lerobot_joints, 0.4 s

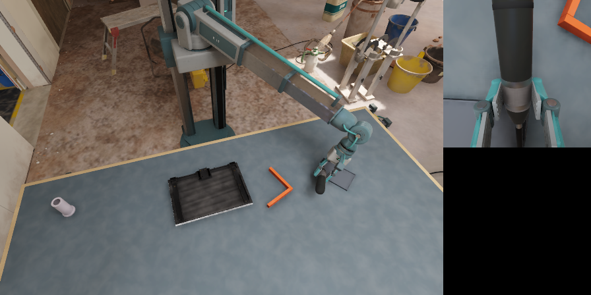R joints -31 79 194 194 -24 -87 -104, 790 330 51, 10 -41 -91, -68 -69 23, 34. Torso joints 690. Base. Camera 1177 -178 909, -59 14 -79, 27 96 -3
{"j1.pos": -30.7, "j2.pos": 78.9, "j3.pos": 194.0, "j4.pos": 194.0, "j5.pos": -23.8, "j6.pos": -86.7, "j7.pos": -104.1, "grip.pos": 35, "t1.pos": 690.0, "forward.pos": 0.0, "left.pos": 0.0, "turn_left.pos": 0.0}

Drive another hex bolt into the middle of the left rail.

{"j1.pos": -30.5, "j2.pos": 78.4, "j3.pos": 218.7, "j4.pos": 218.7, "j5.pos": -23.1, "j6.pos": -98.0, "j7.pos": -105.9, "grip.pos": 0, "t1.pos": 690.1, "forward.pos": 0.0, "left.pos": 0.0, "turn_left.pos": 0.0}
